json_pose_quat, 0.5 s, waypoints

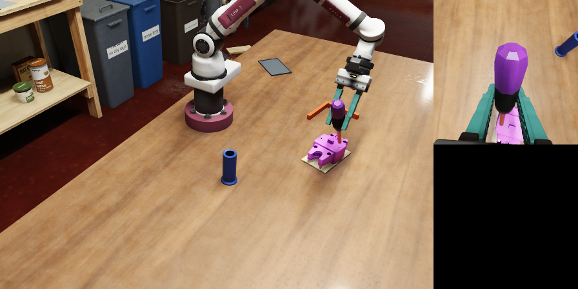R 451 -66 943, -4 -50 -86, -100 7 0, 32. Camera 630 -968 1528, -42 68 -61, 85 53 0
{"arm": {"position": [0.451, -0.066, 0.943], "rotation": [0.191, 0.657, -0.708, 0.177], "gripper": 0.032}}

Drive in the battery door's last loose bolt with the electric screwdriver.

{"arm": {"position": [0.451, -0.066, 0.944], "gripper": 0.000}}
